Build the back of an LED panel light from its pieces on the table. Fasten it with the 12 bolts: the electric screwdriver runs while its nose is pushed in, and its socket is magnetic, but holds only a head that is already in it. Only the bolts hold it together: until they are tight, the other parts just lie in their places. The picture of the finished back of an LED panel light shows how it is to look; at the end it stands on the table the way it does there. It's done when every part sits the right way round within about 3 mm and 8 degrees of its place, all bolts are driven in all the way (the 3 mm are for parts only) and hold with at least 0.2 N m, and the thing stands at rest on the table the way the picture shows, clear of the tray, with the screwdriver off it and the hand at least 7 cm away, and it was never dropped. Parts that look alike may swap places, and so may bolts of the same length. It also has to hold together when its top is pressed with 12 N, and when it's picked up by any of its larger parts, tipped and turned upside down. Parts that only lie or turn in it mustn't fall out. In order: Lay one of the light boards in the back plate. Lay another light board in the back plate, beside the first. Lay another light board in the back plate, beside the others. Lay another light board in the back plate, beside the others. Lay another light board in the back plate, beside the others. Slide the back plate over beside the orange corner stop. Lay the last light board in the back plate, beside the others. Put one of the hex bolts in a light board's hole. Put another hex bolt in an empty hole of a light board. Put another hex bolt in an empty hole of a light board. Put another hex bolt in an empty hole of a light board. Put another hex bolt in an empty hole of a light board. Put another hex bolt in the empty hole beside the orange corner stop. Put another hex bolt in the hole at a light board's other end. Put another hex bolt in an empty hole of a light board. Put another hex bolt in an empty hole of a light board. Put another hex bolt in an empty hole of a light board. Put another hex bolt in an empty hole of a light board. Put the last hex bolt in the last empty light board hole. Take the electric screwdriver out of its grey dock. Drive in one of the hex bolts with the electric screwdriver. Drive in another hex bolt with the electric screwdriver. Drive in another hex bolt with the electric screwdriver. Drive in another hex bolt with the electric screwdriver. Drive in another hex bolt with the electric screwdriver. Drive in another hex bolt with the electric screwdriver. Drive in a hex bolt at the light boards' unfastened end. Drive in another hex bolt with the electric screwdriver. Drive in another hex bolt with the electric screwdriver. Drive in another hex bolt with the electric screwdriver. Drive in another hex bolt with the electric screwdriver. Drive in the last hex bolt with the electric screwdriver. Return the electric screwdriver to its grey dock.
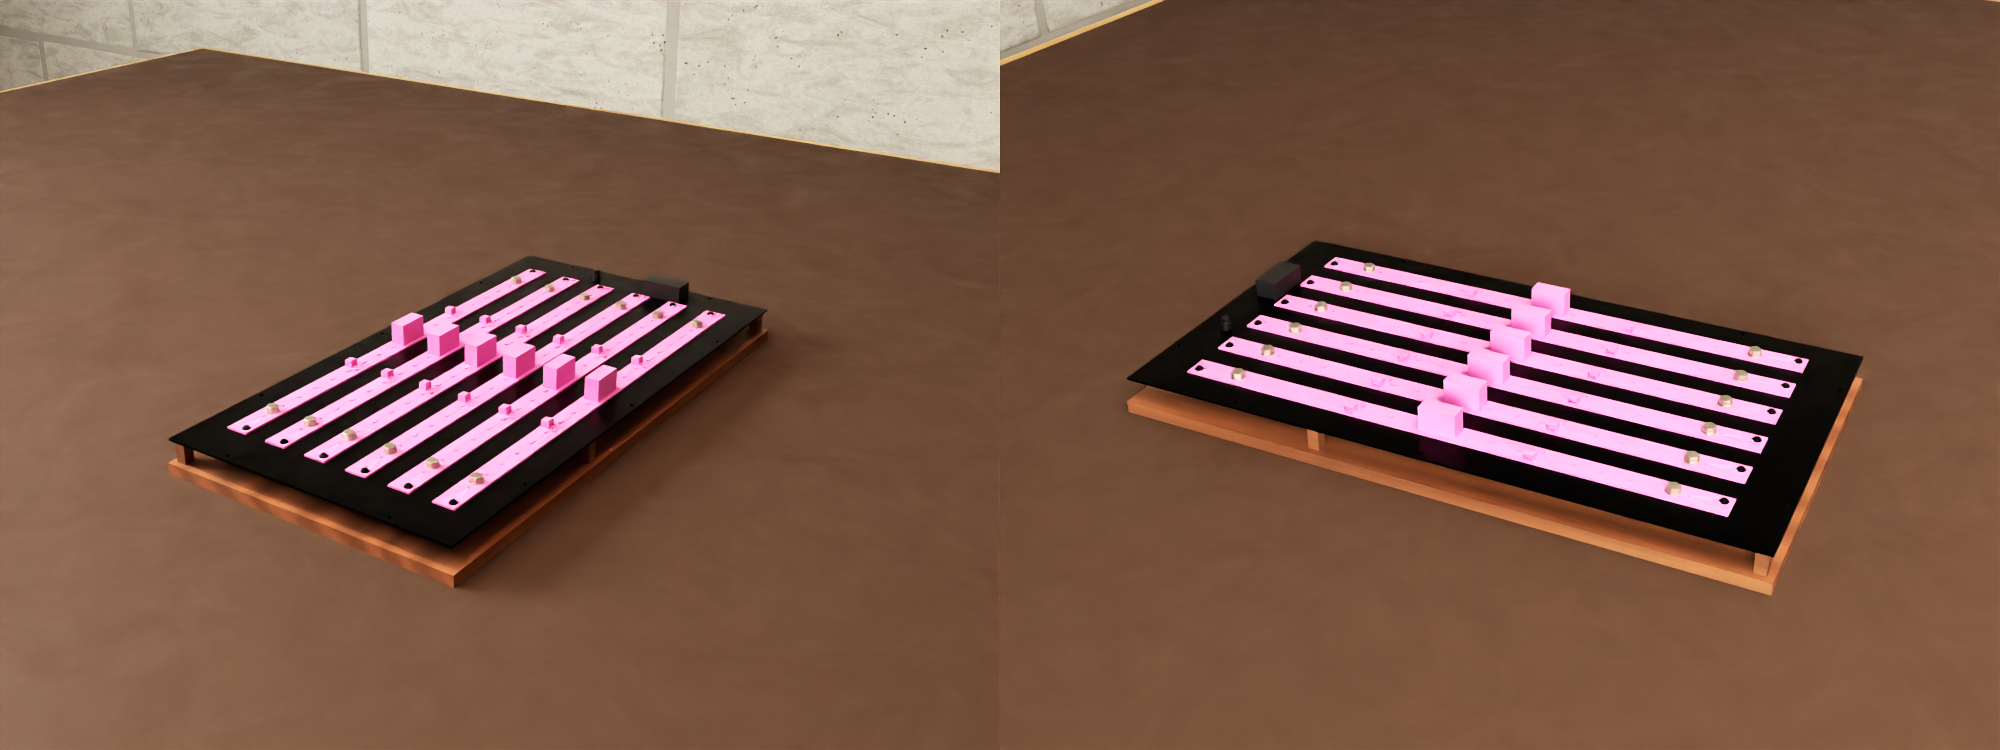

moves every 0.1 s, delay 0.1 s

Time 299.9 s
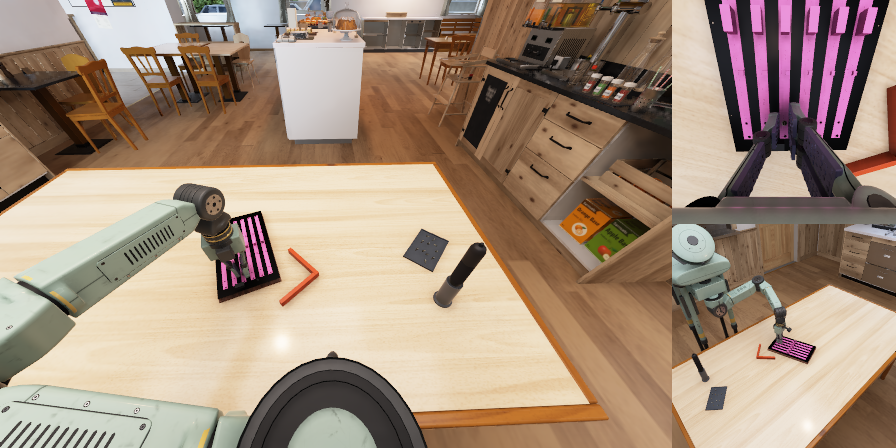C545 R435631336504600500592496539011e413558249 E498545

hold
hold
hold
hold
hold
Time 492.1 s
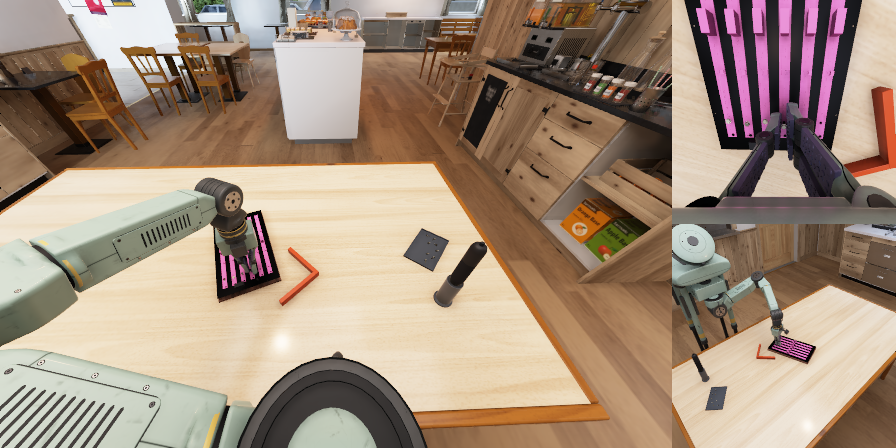C544 R441634342498600500592502539006e416550259 E498545

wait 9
R500500499
hold
hold
R499500500499500500500
R499501500
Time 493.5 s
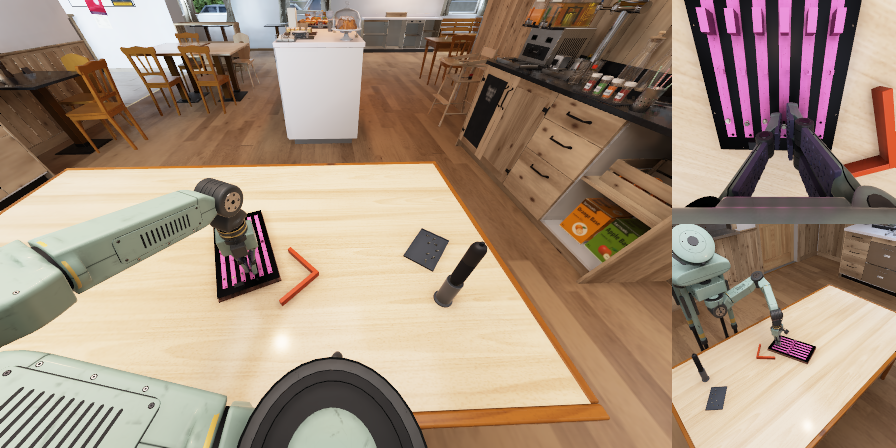C544 R441634342498600500592502539006e416550259 E498545

hold
R500502499
hold
R500502499
R500500499
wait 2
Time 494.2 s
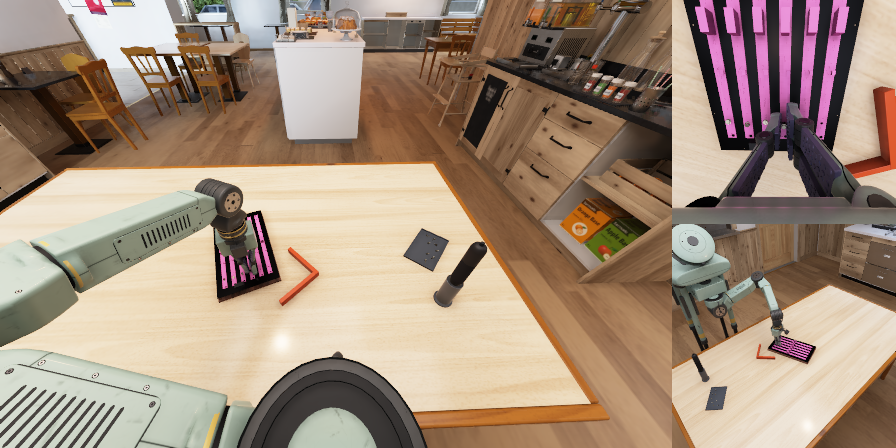C544 R441634342498600500592502539006e416550259 E498545

hold
hold
hold
hold
hold
hold
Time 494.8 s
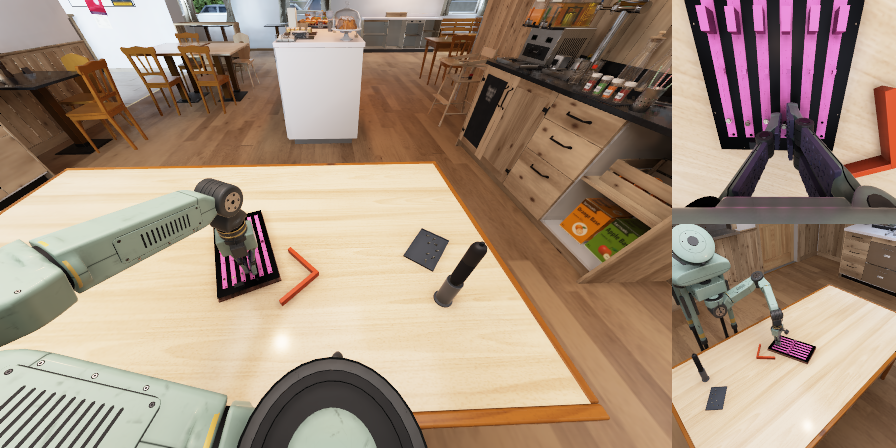C544 R441634342498600500592502539006e416550259 E498545

R501499499
R501498499
hold
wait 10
R500500501
R499500501501500499500
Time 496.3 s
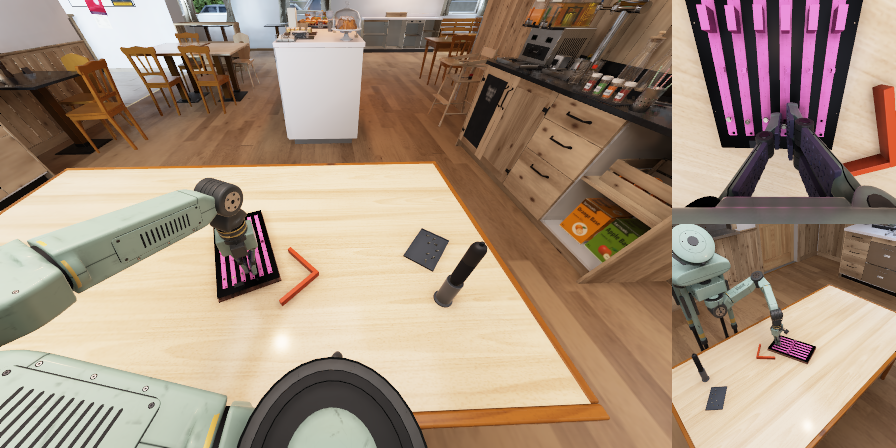C544 R441633341498600500592502539006e416550258 E498545

R499501502
hold
hold
hold
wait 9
R500500500501500500500
